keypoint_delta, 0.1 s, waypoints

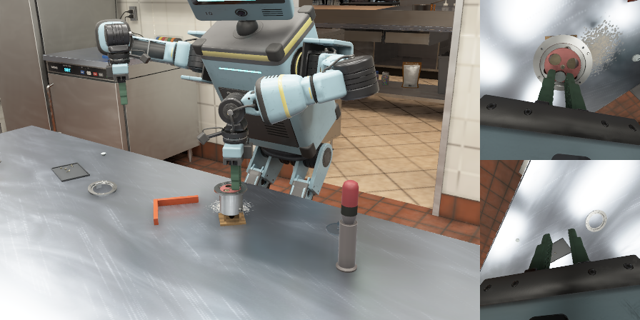R -392 369 1625, 0 100 0, 21 0 -98, 28. L -26 522 1249, -1 100 1, 16 -1 99, 17. Base. Camera 630, -1 34 94, 100 3 0

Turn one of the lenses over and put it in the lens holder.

R500500500 L501501500497499496499499505 B500500500
